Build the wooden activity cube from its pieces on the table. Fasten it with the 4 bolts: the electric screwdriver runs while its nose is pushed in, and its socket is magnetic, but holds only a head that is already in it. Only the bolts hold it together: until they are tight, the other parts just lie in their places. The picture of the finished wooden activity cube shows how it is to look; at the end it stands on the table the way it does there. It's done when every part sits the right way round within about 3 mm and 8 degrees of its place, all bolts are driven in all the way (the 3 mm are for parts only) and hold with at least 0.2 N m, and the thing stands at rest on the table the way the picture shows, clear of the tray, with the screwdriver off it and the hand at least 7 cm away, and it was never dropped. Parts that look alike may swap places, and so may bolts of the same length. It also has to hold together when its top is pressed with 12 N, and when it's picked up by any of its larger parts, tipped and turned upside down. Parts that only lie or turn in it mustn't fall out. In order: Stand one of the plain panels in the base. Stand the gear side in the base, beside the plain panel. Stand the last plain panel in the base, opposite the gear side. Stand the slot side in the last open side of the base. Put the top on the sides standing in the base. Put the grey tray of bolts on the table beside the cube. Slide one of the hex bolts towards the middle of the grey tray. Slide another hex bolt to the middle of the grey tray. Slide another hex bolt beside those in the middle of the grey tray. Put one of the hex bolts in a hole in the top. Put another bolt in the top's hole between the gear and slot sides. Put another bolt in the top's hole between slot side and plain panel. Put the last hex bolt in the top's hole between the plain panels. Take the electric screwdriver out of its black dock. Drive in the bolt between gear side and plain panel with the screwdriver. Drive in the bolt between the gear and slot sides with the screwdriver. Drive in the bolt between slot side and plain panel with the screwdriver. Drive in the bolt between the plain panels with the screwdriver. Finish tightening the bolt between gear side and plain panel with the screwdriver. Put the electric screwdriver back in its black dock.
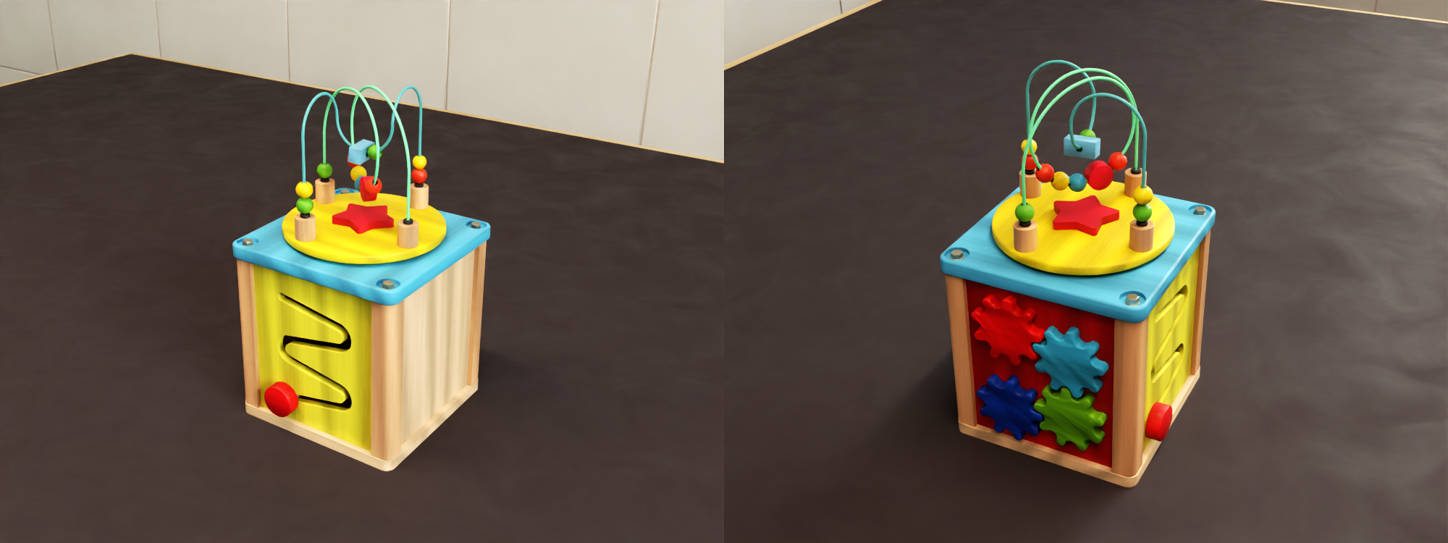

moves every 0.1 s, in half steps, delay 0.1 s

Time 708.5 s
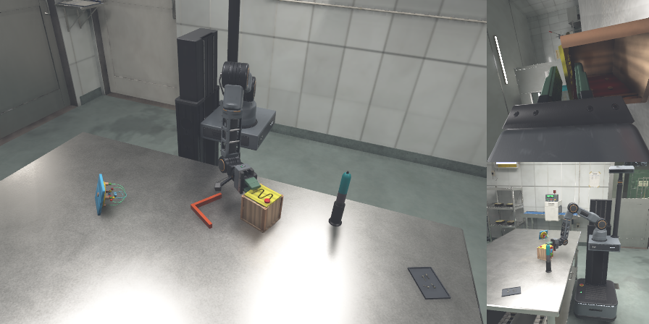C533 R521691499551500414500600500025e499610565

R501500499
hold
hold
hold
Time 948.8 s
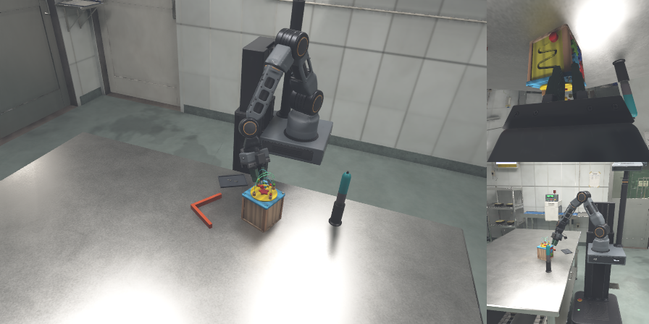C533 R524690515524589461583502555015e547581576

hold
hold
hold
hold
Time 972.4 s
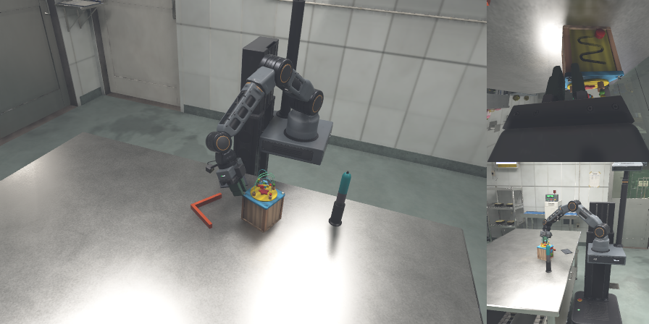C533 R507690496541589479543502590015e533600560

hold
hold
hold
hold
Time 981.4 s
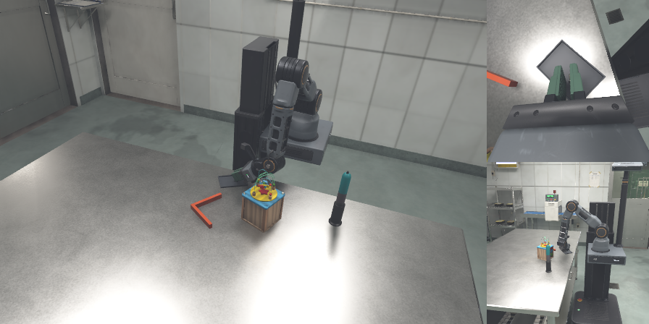C533 R501712550428559536545500589011e547600552

R497518500
R499510501
hold
hold
hold
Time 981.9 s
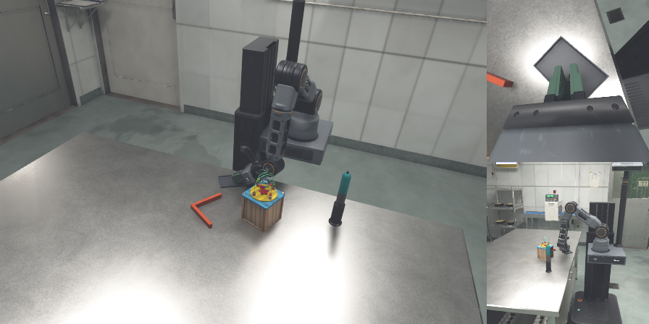C533 R501714550428559536545500589011e546602551

hold
hold
hold
R500502500500500500489
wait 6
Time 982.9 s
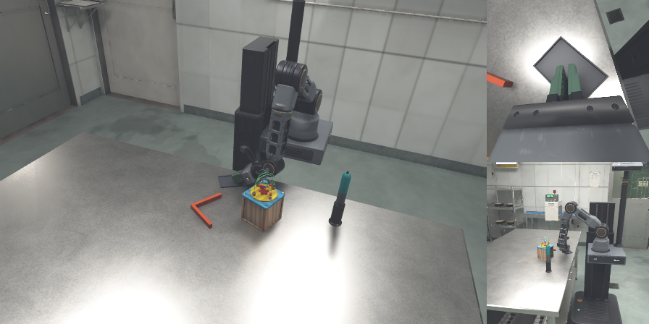C533 R501714550428559536545500589006e546602551

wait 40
R500486500
R500464500
R500440497496502501500
R499426496491502505500
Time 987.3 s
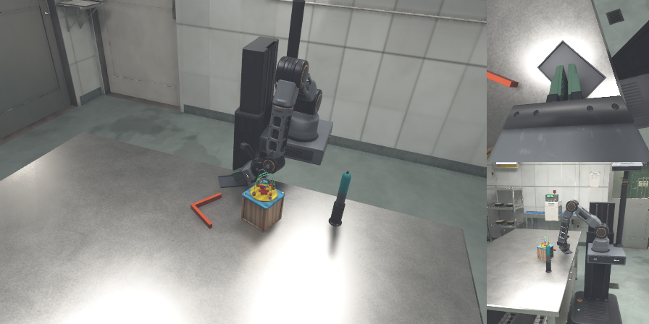C533 R501707550428559536545501589006e548596555

R497418494484506510500
R496416493474512514500
R495424489470516515500
R496434487471518516500
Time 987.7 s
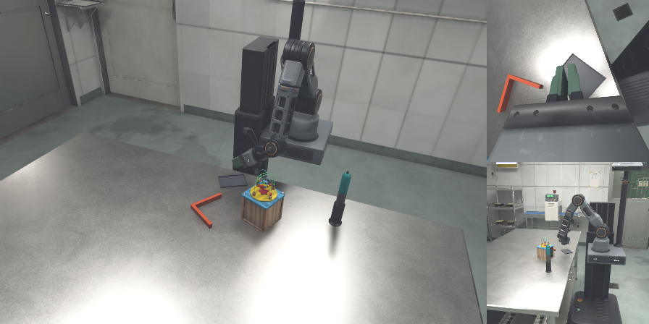C533 R500688548425559531552523582006e554584566

R496442487471520516500
R496446487470520515500
R496450487470520515500
R496454487471522514500
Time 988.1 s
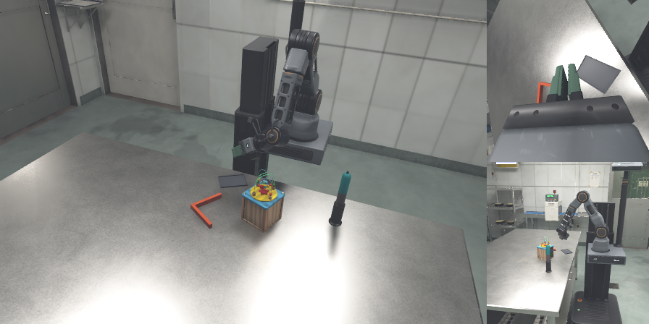C533 R499677545423557530559545566006e558579573

R497458486470522512500
R499458487470520512500
R500458486470520512500
R499458484470520512500
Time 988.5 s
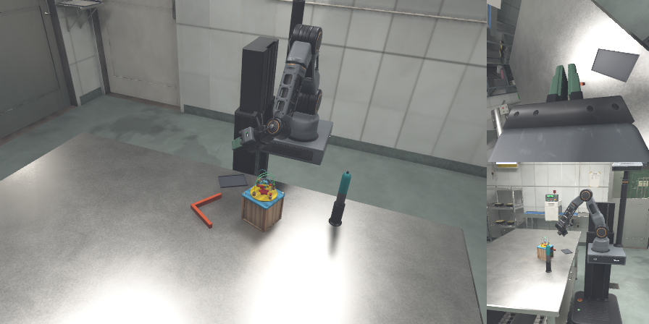C533 R499669543423557529563561547006e561576578

R496460482470520512500
R498460480469522511500
R499460479469522511500
R499460476469520511500
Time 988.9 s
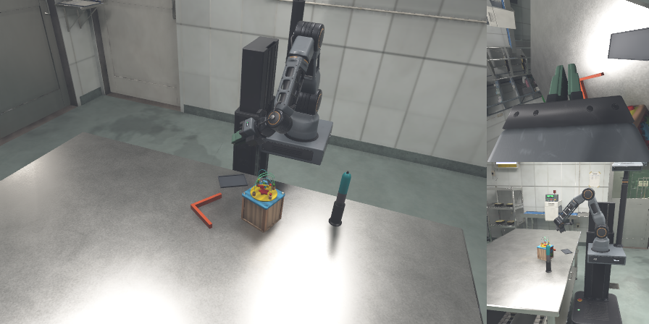C533 R499659538423557528563576518006e562574581

R501460475470520509500
R501462475469520508500
R499462473469520508500
R498464472469520508500
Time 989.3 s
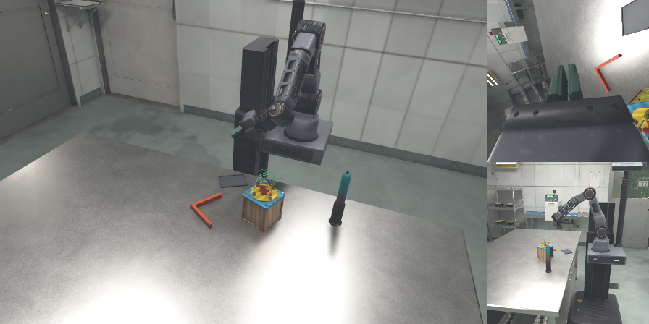C533 R499652533423558527559580494006e564573583

R499466470469522508500
R502468470469522508500
R503466469469520508500
R502466468467520506500
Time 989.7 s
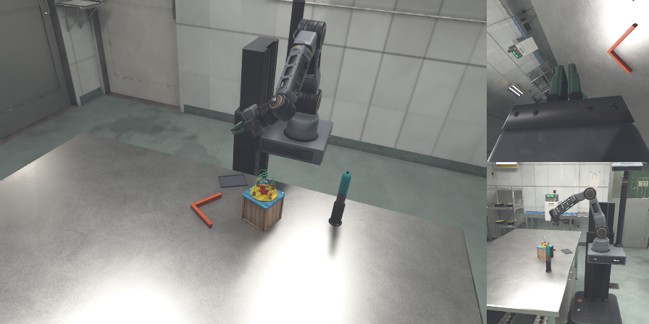C533 R499644527424560525552579467006e564573583

R502466468469522505500
R504470466469522505500
R505472465469522505500
R505472465467522504500
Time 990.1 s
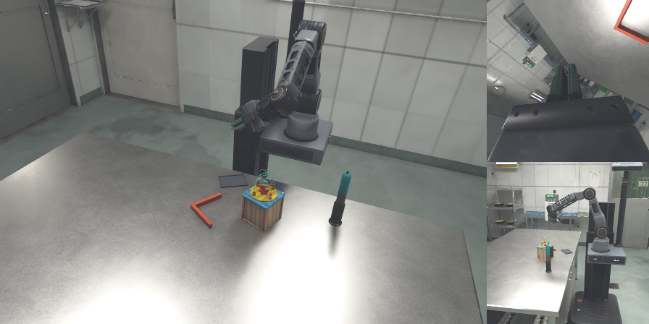C533 R500637519426563522540568439006e564574581

R506472463469522502500
R508474462469520502500
R508476459469522502500
R509476461469522502500
